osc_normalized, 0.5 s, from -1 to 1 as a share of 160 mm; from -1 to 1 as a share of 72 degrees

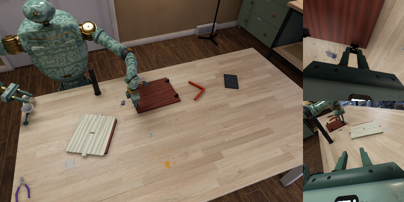R 455 -201 166, 39 84 -38, 91 -42 0, 38. L 612 399 55, -1 0 -100, 100 2 -1, 23. Base. Camera 1460 238 1030, -64 21 -74, 32 95 -1

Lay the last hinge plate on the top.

[0.000, 0.000, 0.000, 0.000, 0.000, 0.000, 0.31, 0.001, 0.020, -0.044, 0.000, 0.035, 0.011, 0.99, 0.000, 0.000, 0.000]
